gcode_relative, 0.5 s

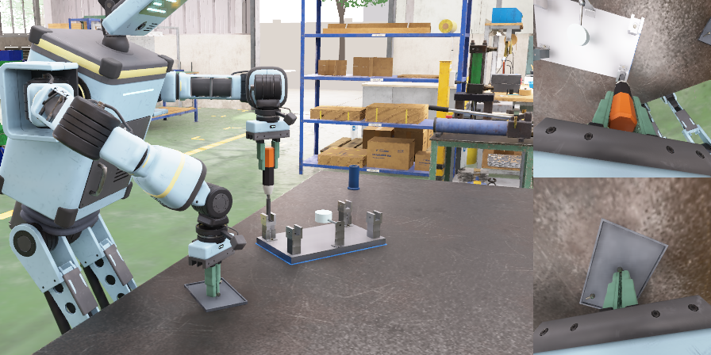R 465 -289 15, 0 0 -100, -25 -97 0, 3. L 490 76 230, 1 -1 -100, -69 -73 0, 30. Base. Camera 919 -1448 558, -27 94 -22, 96 27 0

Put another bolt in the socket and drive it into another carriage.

T1 G91 G1 X0.0 Y0.0 Z0.0 A0.0 B0.0 C0.0 S0.0
T2 G91 G1 X-0.7 Y-0.1 Z-9.4 A0.1 B0.2 C0.0 S0.0
